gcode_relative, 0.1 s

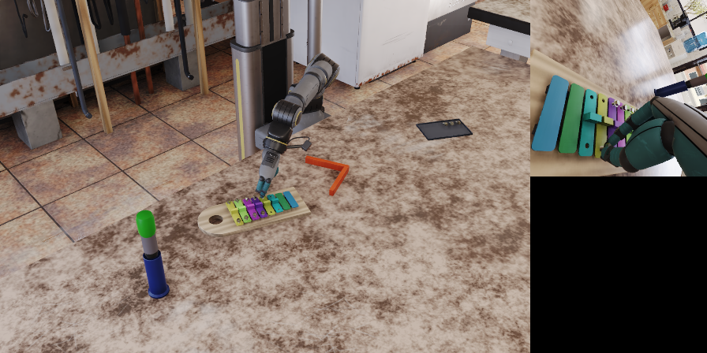R 394 -478 39, -22 -13 -97, 51 -86 0, 0, tips 14 31 105, 14 48 105, 5 37 60. Base. Camera 1354 -1260 967, -63 52 -58, 65 76 -3

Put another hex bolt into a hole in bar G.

G91 G1 X0.4 Y-0.1 Z0.0 A0.3 B0.1 C0.0 S0.0
